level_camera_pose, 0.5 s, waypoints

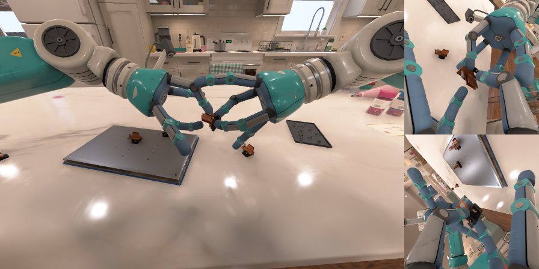R 34 114 223, -88 47 8, -2 14 -99, 13, tips 0 -14 123, 83 0 119, 0 13 123, -75 0 122. L -1 112 226, 89 44 -7, 44 -89 -10, 22, tips 0 18 123, 96 0 109, 0 -18 123, -96 0 109. Base. Camera 256, 0 56 83, 100 0 0
R508529306412547508498514401013t500500500i500500500m500500500r500500500 L500528307589544493544411490022t500500500i500500500m500500500r500500500 B500500500

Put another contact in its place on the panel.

R508529306412548508498513401000t500516490i502500498m500478486 L500528307589545492544411491012t500494500m500505500
